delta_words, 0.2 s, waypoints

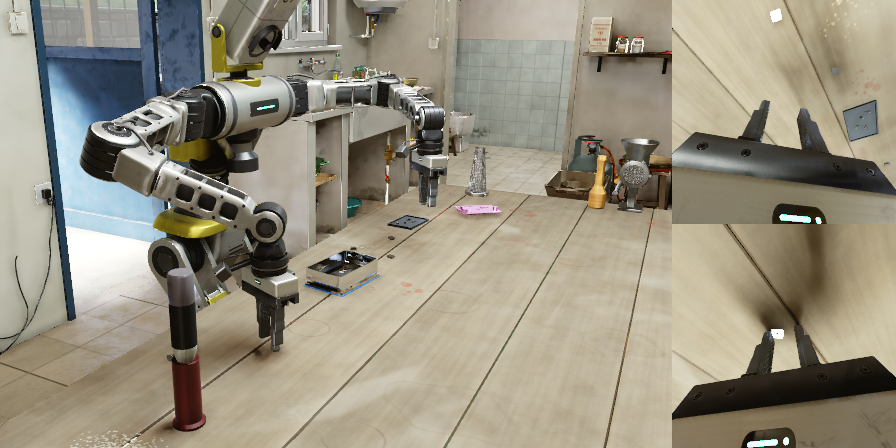R -112 526 1068, 0 100 0, -63 0 77, 30. L 238 422 1633, 1 100 -1, -31 1 95, 40. Base. Camera 553, 0 29 96, 100 -1 0

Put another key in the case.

R right 5 down 2 near 5 cw 14 L right 0
